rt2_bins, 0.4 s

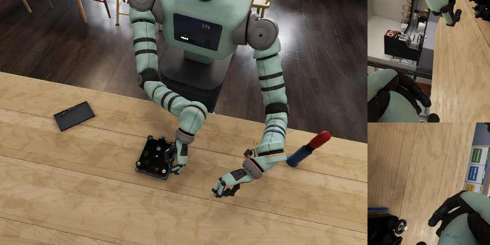R 586 61 856, 30 -61 -73, 78 60 -17, 15, tips 14 20 91, 14 59 92, 6 36 62. L 638 266 883, 58 -2 -81, -46 82 -35, 5, tips 14 -27 90, 15 -53 91, 5 -36 62. Base. Camera 846 158 1554, -53 -12 -84, -32 94 7

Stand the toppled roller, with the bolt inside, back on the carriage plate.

0 133 130 124 141 136 74 208 128 128 128 128 128 128 128 128 128 128 128 128 128 128 128 239 128 128 128 128 128 128 128 128 128 128 128 128
